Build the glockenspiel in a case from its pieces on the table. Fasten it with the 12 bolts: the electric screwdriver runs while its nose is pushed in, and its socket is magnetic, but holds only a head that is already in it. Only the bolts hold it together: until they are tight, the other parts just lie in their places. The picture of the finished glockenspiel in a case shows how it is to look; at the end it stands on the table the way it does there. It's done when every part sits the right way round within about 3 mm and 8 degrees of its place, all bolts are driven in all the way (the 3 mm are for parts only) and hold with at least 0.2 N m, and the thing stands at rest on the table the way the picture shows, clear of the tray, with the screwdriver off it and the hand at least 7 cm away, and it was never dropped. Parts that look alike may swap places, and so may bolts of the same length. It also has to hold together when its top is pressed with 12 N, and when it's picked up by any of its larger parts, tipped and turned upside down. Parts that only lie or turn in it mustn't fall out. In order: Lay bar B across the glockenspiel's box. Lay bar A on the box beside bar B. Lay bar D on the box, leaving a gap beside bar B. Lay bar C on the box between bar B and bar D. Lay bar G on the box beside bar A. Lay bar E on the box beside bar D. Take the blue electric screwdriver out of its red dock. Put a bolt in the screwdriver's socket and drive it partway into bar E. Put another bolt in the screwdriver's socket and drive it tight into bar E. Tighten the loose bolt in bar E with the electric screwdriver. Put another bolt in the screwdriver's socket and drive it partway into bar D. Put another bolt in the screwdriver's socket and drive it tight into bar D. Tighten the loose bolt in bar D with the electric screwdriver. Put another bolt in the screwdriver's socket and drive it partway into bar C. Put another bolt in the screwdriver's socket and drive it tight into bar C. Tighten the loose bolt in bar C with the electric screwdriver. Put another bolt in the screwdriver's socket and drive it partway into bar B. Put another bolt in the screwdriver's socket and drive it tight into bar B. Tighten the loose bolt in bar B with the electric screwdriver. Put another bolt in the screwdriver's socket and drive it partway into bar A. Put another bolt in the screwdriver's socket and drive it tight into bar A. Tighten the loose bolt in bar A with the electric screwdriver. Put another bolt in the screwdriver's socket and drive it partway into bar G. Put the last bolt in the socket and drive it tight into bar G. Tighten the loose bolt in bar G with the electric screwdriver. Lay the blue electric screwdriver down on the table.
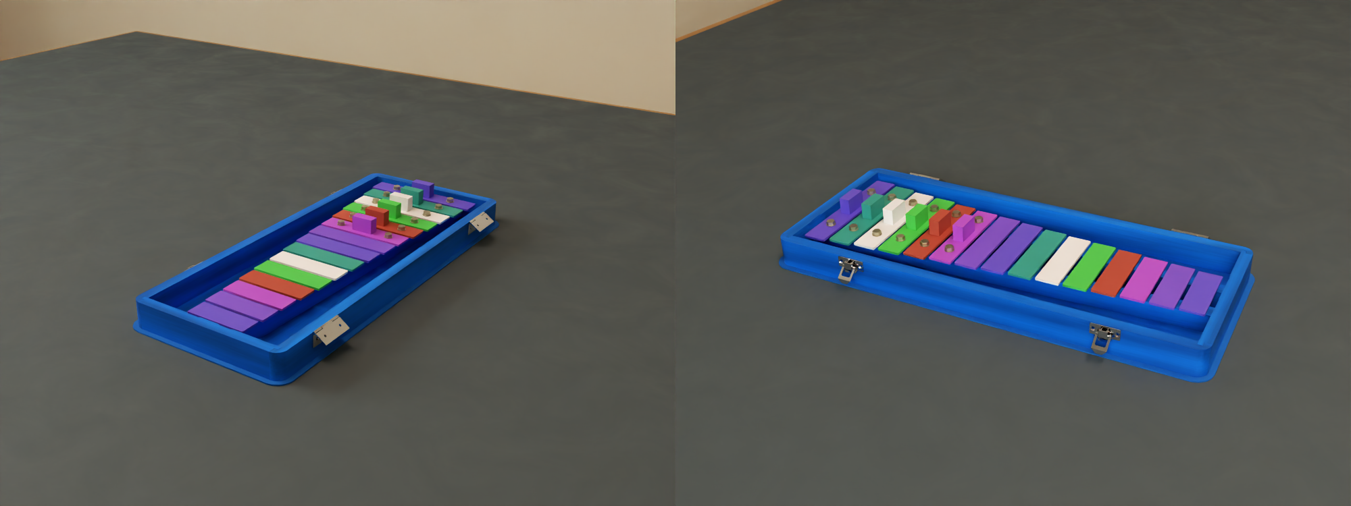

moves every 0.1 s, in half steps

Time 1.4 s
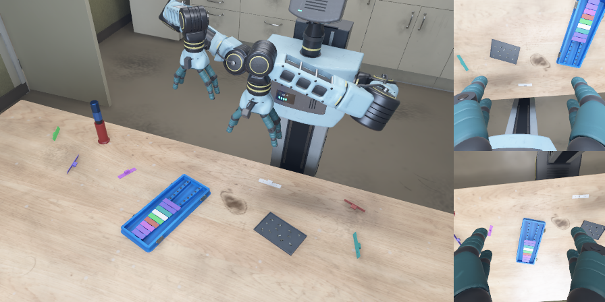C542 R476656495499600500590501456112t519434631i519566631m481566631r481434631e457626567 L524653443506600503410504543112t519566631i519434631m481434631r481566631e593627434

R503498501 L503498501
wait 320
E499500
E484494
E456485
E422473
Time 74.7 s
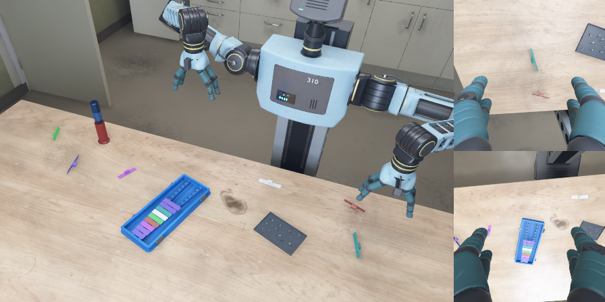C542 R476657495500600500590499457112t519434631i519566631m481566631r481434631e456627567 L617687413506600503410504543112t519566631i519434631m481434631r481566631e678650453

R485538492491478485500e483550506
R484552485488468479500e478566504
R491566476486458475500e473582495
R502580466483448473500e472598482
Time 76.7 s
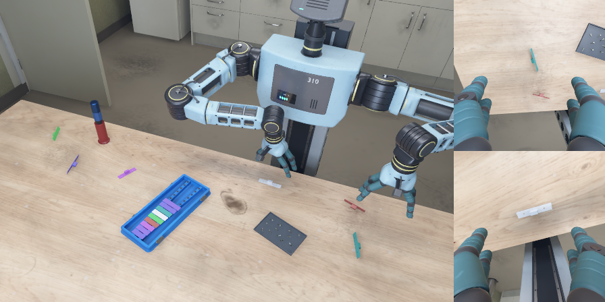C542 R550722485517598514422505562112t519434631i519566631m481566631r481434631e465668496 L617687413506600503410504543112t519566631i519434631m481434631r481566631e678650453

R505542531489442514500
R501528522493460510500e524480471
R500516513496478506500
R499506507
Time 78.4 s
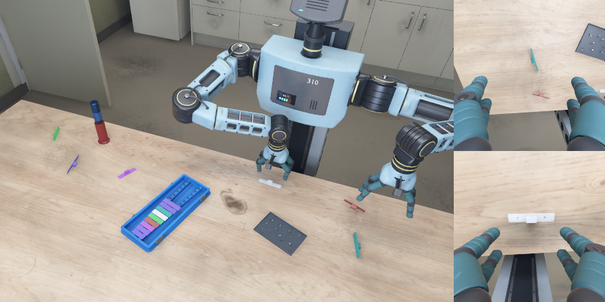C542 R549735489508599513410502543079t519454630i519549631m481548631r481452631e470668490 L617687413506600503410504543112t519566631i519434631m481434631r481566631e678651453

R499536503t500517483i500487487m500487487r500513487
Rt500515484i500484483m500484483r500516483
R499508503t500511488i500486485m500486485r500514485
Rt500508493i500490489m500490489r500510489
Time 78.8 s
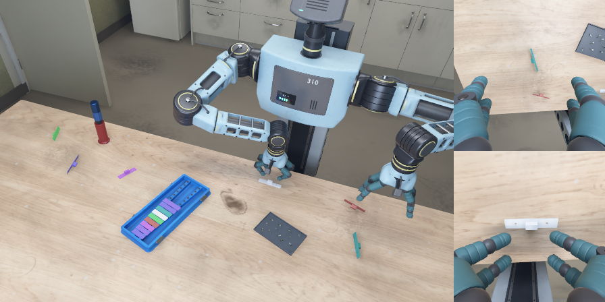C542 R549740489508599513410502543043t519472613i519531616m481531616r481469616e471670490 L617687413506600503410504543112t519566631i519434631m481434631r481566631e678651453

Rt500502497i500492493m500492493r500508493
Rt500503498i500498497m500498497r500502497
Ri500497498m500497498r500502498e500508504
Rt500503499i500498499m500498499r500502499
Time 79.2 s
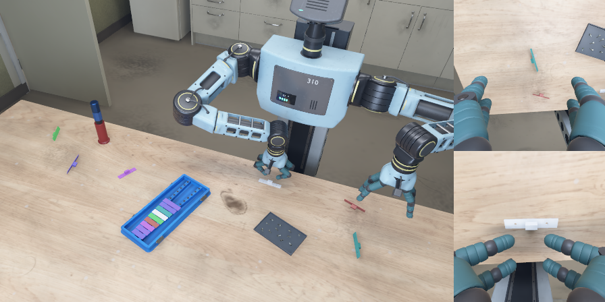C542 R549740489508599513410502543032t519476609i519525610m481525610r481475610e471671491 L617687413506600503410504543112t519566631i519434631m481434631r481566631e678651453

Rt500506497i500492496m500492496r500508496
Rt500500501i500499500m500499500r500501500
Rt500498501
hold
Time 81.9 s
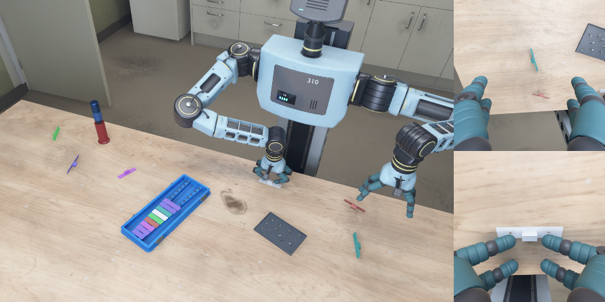C542 R549747490508599512409502542027t519478608i519521608m481521608r481479608e471675492 L617687413506600503410504543112t519566631i519434631m481434631r481566631e678650453

R499514503t500504498i500494497m500494497r500506497
Rt500504499i500495498m500495498r500505498
Rt500503499i500496499m500496499r500504499
Rt500503499i500496499m500496499r500504499
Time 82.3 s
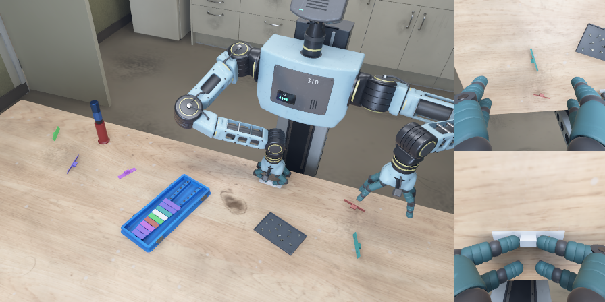C542 R549749490508599512409503542016t519482607i519515606m481515606r481485606e471676492 L617687413506600503410504543112t519566631i519434631m481434631r481566631e678650453

Rt500503500
Ri500497500m500497500r500503500
Rt500503499i500497499
Rt500503499i500496499m500498500r500502500
Rt500504499r500502500
Ri500495499
Rm500499500
hold
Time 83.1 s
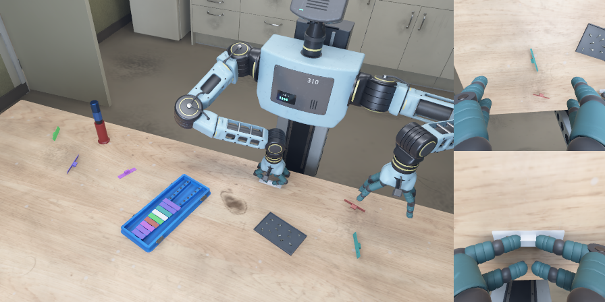C542 R549749490508599512409503542013t519484608i519513607m481510605r481490605e471676492 L617687413506600503410504543112t519566631i519434631m481434631r481566631e678650453

hold
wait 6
Re497532521
hold
hold
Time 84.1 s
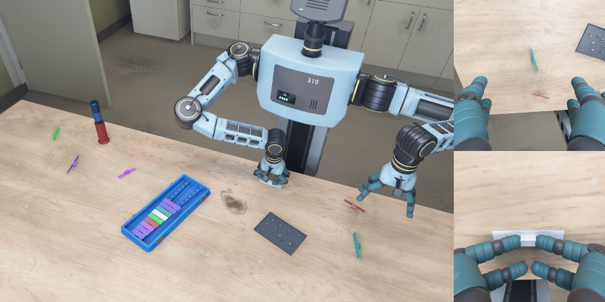C542 R549749490508599512409503542013t519484608i519514608m481510605r481490605e471679494 L617687413506600503410504543112t519566631i519434631m481434631r481566631e678650453

hold
hold
hold
R499500503
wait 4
R499488503
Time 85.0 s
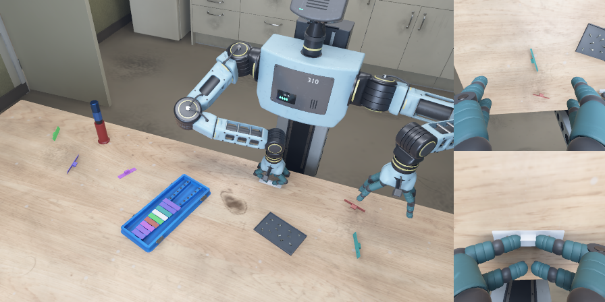C542 R549749490508599512409503542013t519484608i519514608m481510605r481490605e471680495 L617687413506600503410504543112t519566631i519434631m481434631r481566631e678650453

R499468503
R492438502i500495497
R481414498500502500500
R455414492500504500500
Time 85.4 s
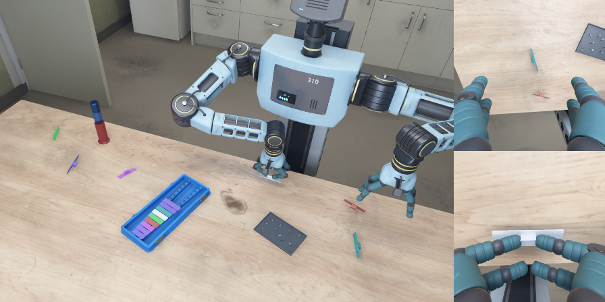C542 R547739489509599511410503543013t519484608i519514608m481510605r481490605e468676495 L617687413506600503410504543112t519566631i519434631m481434631r481566631e678650453

R421436486501508502500
R393462479501510502500
R379484477501510502500
R375494477500510500500
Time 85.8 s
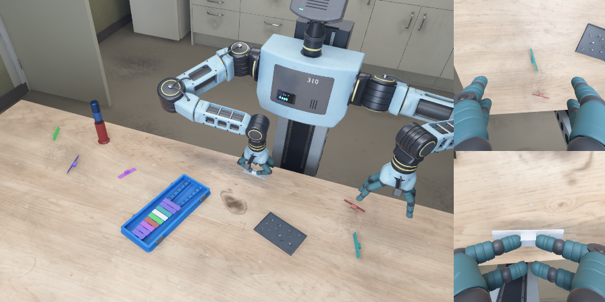C542 R530733486509599511412503547013t519484608i519514608m481510605r481490605e457669505 L617687413506600503410504543112t519566631i519434631m481434631r481566631e678650453

R376498476500512500500
R375498474501512502500
R374498475501512502500
R372500476501512502500
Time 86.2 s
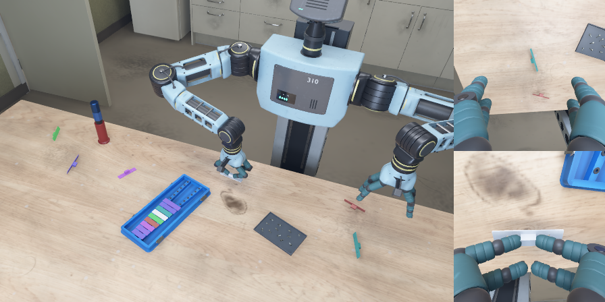C542 R510732481510599511415503553013t519484608i519514608m481510605r481490605e449664521 L617687413506600503410504543112t519566631i519434631m481434631r481566631e678650453

R370500476501512502500
R370498476499512503500
R372498476499510503500
R375504477499510503500
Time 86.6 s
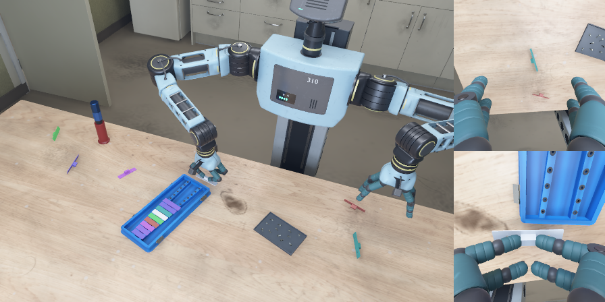C542 R489732476511599510419503559013t519484608i519514608m481510605r481490605e446661532 L617687413506600503410504543112t519566631i519434631m481434631r481566631e678650453

R379512477501510502500t500504498i500494496m500499500r500501500
R406526482501508502500
R444540489
R476540496499502503500
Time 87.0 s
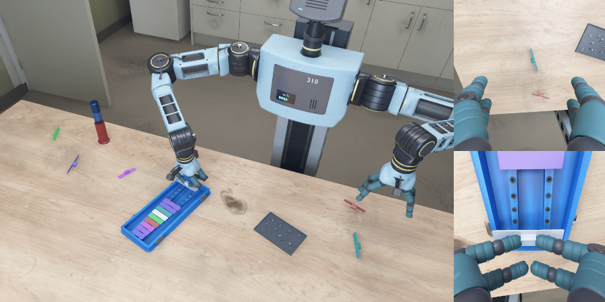C542 R474737473511599511422502562013t519485608i519514608m481509605r481491605e446661535 L616687413506600503410504543112t519566631i519434631m481434631r481566631e678650453

hold
hold
hold
hold
R501500502
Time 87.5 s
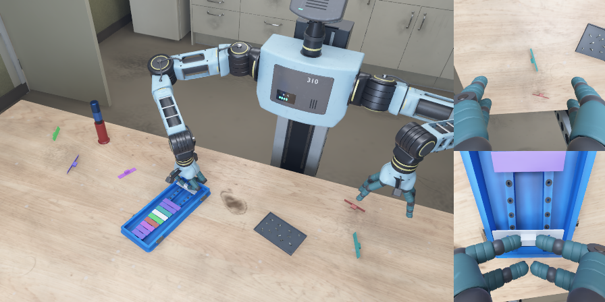C542 R474739473510599510422502562013t519485608i519514608m481509605r481491605e446662534 L617687413506600503410504543112t519566631i519434631m481434631r481566631e678650453

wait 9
Ri500493496
hold
hold
hold
Ri500494496
hold
hold
hold
hold
hold
hold
R499500503t500505498i500494497
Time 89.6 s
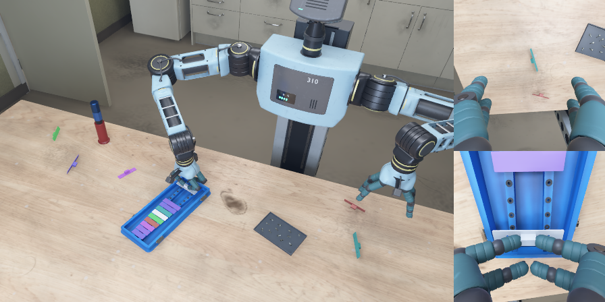C542 R474739473510599510422502562013t519485608i519513608m481509605r481491605e446662534 L617687413506600503410504543112t519566631i519434631m481434631r481566631e678650453

R499508503503500497500
R497516503506500495500
R497522503
R499520503
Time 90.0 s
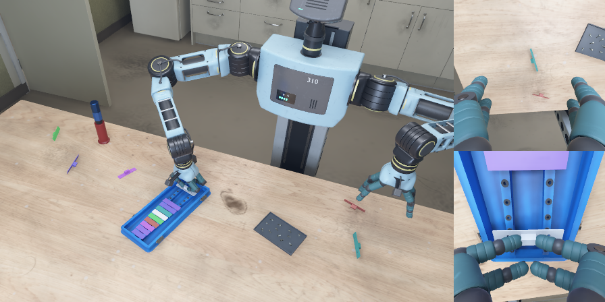C542 R474742473512598513422502562013t519485609i519514609m481509605r481491605e446663533 L617687413506600503410504543112t519566631i519434631m481434631r481566631e678650453

R499514503
hold
R501502502
hold
hold
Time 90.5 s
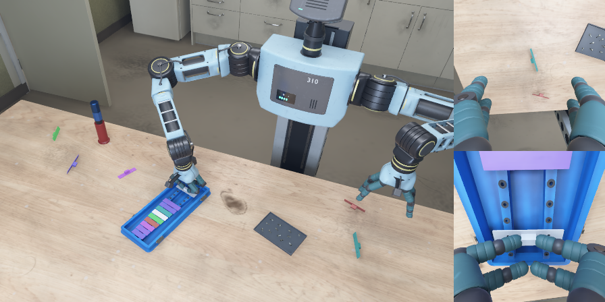C542 R474743473512598513422502562013t519485609i519514609m481509605r481491605e447664533 L617687413506600503410504543112t519566631i519434631m481434631r481566631e678650453

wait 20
R501500502500498500500
R501502502
hold
R501502502
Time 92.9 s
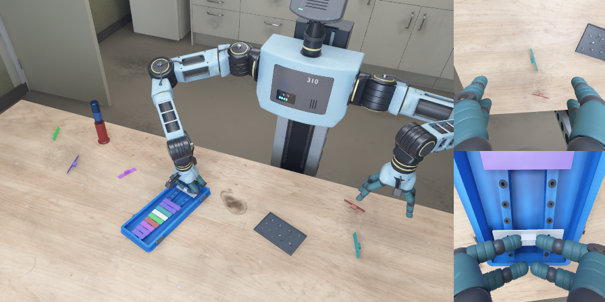C542 R474744473512598513421502561013t519485609i519514609m481509605r481491605e447664532 L617687413506600503410504543112t519566631i519434631m481434631r481566631e678650453

hold
hold
hold
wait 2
Re502514504
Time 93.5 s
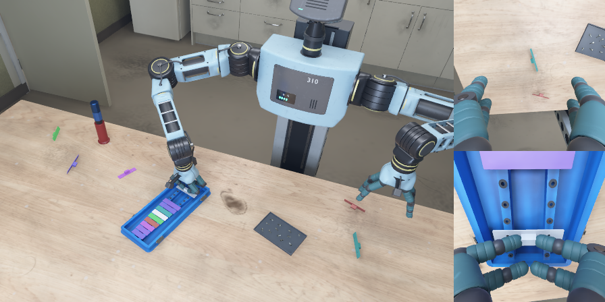C542 R474744473512598513421502561013t519485609i519514609m481509605r481491605e447664532 L617687413506600503410504543112t519566631i519434631m481434631r481566631e678650453

hold
hold
hold
hold
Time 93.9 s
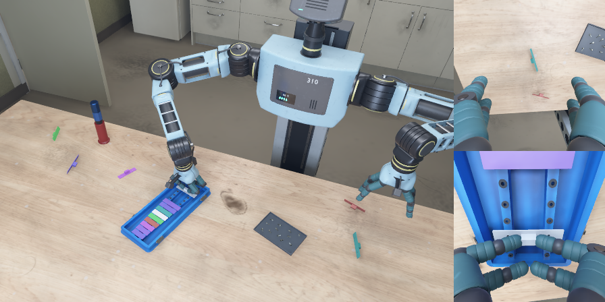C542 R474744473512598513421502561013t519485609i519514609m481509605r481491605e447666533 L617687413506600503410504543112t519566631i519434631m481434631r481566631e678650453

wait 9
Rt500502499i500497498
Rt500499500i500501500
Rt500498500i500502500m500503500r500497500
Rt500496500i500504500m500505500r500495500
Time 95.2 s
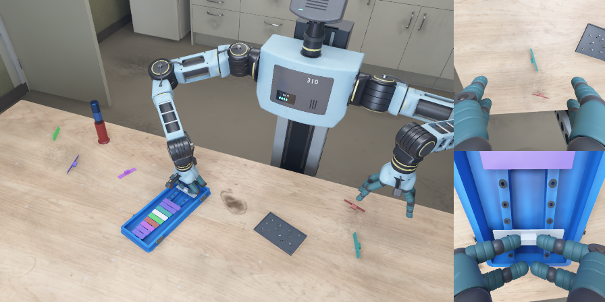C542 R474744473512598513421502561016t519484609i519515609m481509605r481491605e447666533 L617687413506600503410504543112t519566631i519434631m481434631r481566631e678650453

Rt500496499i500504499m500505500r500495500
Rt500497500i500503500
Rt500499500i500502500m500505502r500495502
Rm500506503r500495503
